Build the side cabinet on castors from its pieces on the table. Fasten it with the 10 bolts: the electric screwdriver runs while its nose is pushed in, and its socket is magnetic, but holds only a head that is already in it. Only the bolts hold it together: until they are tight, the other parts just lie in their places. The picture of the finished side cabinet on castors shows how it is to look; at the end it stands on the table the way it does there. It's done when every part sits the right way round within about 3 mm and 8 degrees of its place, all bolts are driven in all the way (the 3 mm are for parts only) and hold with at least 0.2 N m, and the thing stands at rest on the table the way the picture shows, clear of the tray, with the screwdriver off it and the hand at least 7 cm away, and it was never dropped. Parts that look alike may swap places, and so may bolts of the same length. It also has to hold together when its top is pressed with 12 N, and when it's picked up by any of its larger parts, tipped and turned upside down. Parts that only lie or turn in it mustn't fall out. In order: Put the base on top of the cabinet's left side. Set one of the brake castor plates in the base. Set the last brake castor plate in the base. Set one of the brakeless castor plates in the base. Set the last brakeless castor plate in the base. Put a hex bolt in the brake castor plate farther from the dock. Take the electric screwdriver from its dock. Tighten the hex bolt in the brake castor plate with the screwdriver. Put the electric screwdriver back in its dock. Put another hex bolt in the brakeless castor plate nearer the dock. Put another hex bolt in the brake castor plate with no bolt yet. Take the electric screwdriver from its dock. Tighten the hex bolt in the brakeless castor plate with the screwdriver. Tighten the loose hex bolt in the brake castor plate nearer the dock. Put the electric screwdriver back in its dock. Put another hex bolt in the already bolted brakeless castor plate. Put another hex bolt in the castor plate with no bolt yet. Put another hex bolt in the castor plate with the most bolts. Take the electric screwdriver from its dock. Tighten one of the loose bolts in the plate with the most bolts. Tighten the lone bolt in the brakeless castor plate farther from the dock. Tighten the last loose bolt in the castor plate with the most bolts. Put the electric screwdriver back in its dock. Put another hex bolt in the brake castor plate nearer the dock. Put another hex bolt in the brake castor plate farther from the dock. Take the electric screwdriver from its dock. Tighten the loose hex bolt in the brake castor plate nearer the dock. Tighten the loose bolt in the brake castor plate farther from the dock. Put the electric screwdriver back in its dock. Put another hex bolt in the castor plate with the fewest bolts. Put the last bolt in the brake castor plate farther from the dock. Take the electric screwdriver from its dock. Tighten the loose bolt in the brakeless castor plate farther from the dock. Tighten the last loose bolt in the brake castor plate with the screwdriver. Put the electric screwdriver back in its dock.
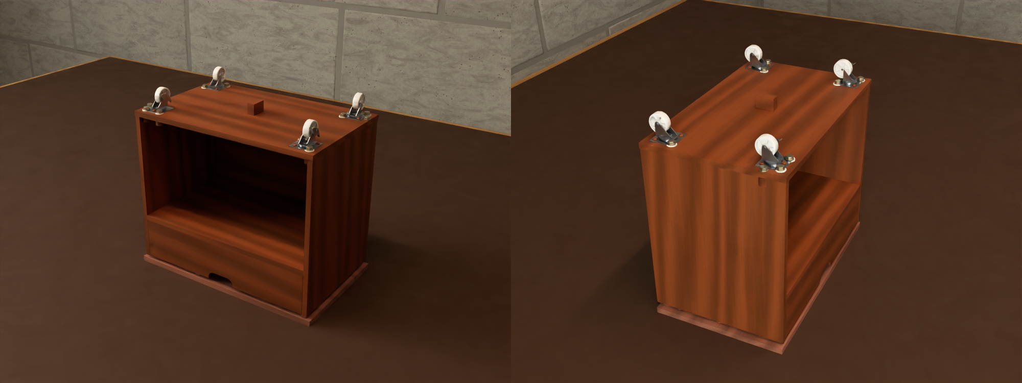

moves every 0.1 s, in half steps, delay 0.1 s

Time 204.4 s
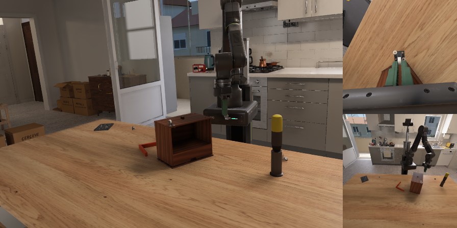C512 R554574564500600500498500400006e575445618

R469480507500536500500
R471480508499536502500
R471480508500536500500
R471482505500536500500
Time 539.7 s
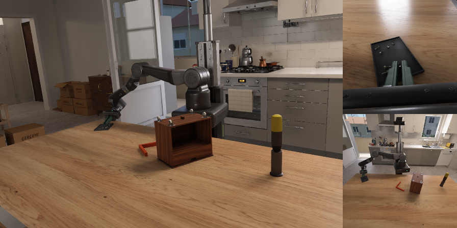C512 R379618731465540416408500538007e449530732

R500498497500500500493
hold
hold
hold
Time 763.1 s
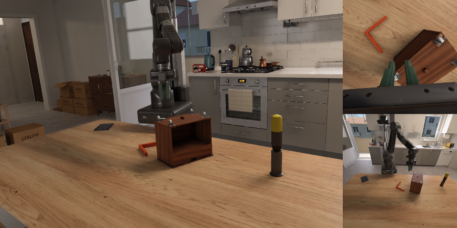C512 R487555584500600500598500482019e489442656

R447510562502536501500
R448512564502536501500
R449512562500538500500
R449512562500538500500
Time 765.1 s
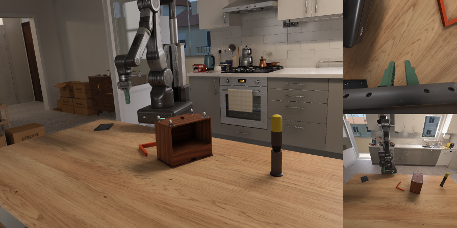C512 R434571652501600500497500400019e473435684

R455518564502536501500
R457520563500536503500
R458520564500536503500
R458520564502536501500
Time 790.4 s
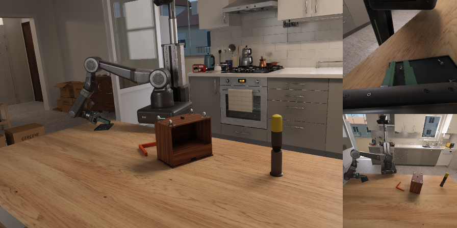C512 R387616732591541487486500401014e378516714

R501504498
hold
R501502498
R500502500
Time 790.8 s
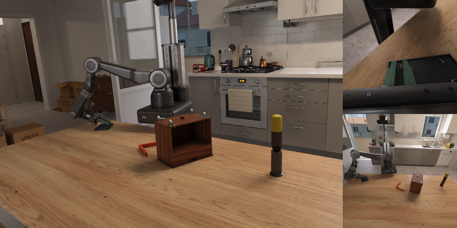C512 R387617732590541487486500401011e378516714

hold
R501502498499500502503
hold
R503502500500500500500
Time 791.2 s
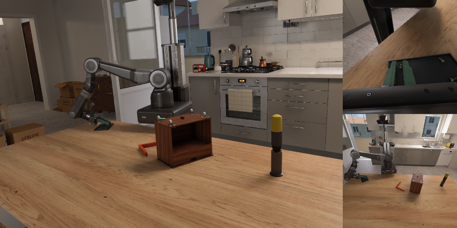C512 R387618732590541487486500401011e378516714

hold
R501502498500500500497
hold
hold
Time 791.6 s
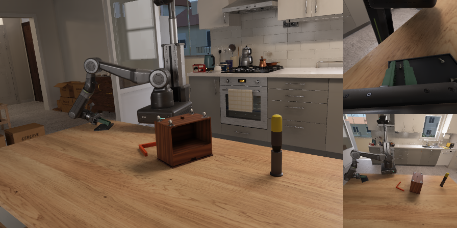C512 R387618732591540487486500401014e377517714

R503502500
hold
hold
hold
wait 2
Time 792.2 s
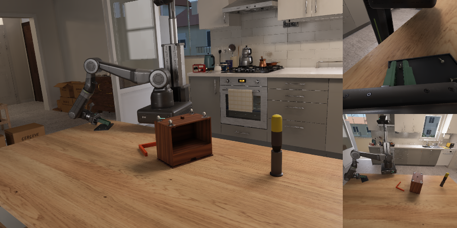C512 R387618732591540487486500401011e377517714

R503500500500500503497
hold
hold
R501500498500500500500
R501500498500500500492
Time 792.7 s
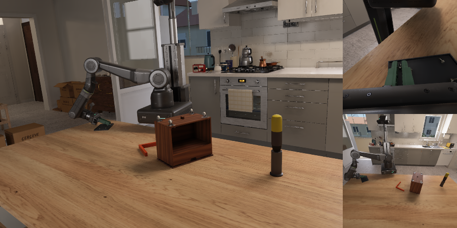C512 R387618732590541487486500401007e378516714

hold
hold
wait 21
R504486498499498502500
R506470495498496503500
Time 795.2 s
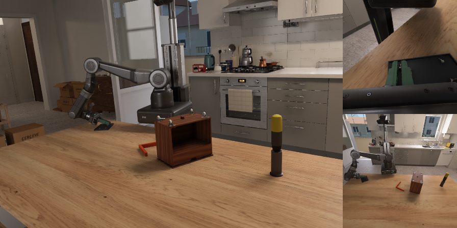C512 R387618732590541487486500401006e378517714

R512452484494488505500
R519442472488480509500
R526440457486474512500
R533444447483472512500
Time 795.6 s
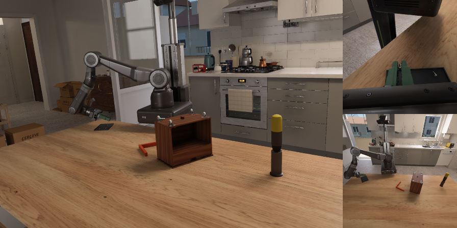C512 R390609729589544493495494400006e381505709

R537450443483472512500
R537456440481472511500
R539460437483470509500
R539462437483470509500
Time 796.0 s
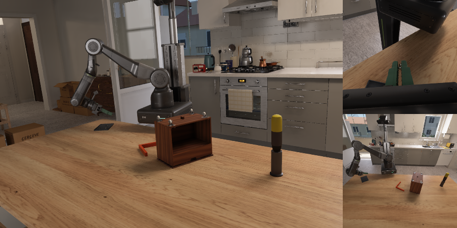C512 R397598716585553506518482403006e388486696

R541466438483470509500
R543468437481472508500
R543470437481472508500
R543472437482470507500
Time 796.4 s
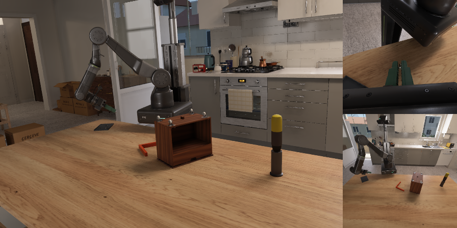C512 R406590702578560518541472414006e400473681

R545474436481470505500
R545476436481470505500
R543478437481470505500
R545478439482470504500
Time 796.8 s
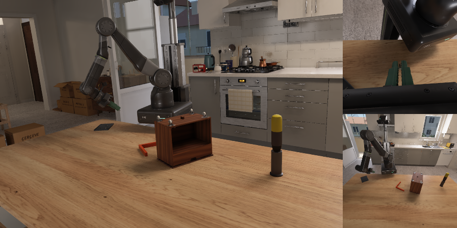C512 R415585688569567527562463430006e413462669

R545478439482470504500
R546478437482470504500
R546478437482470504500
R548480438483470502500
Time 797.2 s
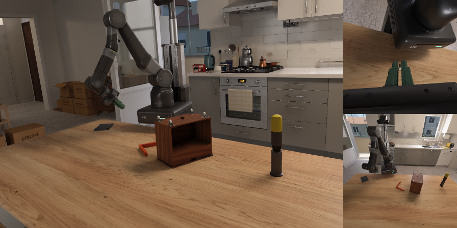C512 R424580674560573533577458453006e429454661

R546482437482470501500
R547482436482468501500
R546482437482468501500
R547482440483470499500
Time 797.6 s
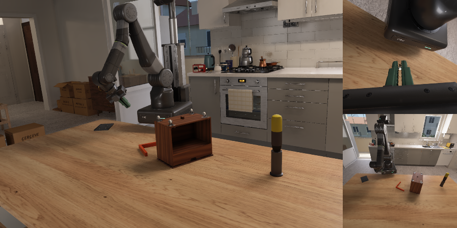C512 R434576660550579536587455479006e445449657

R548484441483470499500
R548486441483468499500
R548486441483468499500
R547484440483470499500
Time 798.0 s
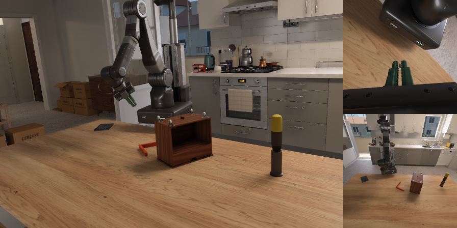C512 R445573646541583537588454507006e458445655

R548484438484470498500
R549486440484468498500
R551486441484468498500
R550484442484468498500
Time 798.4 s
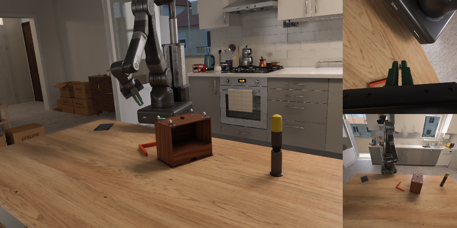C512 R455569633532587536583456533006e468443655

R550484442485468496500
R550486442485468496500
R550488442485468496500
R550488442485468496500
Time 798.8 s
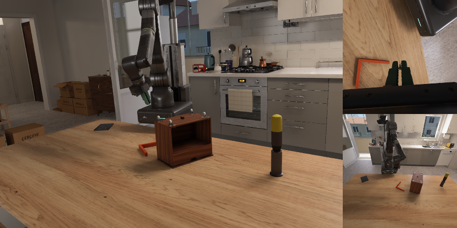C512 R467566619525591533571459558006e476443655

R553490442484468495500
R553490445484468495500
R552490446485468496500
R553490445485466496500
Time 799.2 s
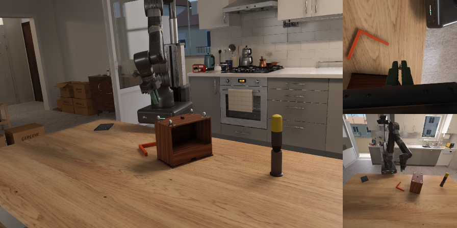C512 R478564606520594528552465578006e482443653

R554490443486466495500
R556490444486468495500
R554492446486468495500
R554492446486468495500
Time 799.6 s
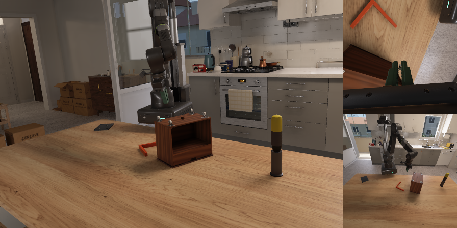C512 R490562593516596523530473592006e488445649

R556494447486468495500
R558494449486466495500
R559494450486466495500
R559498450486468492500
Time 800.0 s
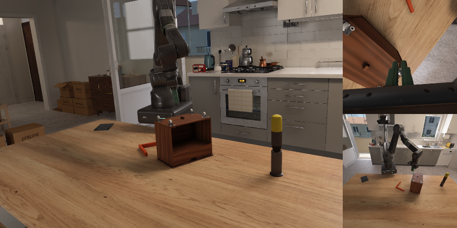C512 R503561581514597518504481598006e494448645

R559500450486468492500
R560502453488466493500
R557506456488468493500
R552510459489472494500
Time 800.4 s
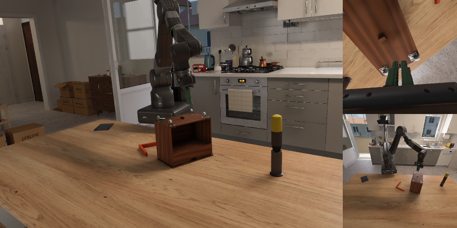C512 R517561569515598512478491597006e500452640

R542516469491478495500
R530522480491482495500
R517522491494488495500
R505518496497494498500
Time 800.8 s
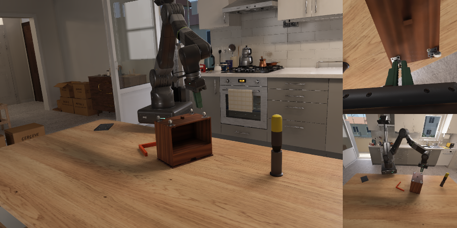C512 R527565562516598508460499592006e505457635

R500512500
hold
hold
hold
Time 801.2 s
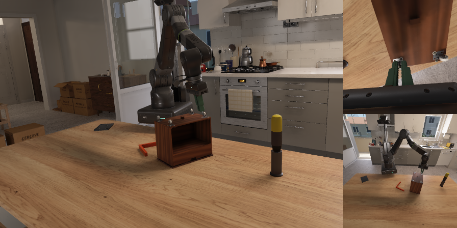C512 R528568561517598507458500591006e505458633

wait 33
R499502504
R499506504
R496508505
R496510505
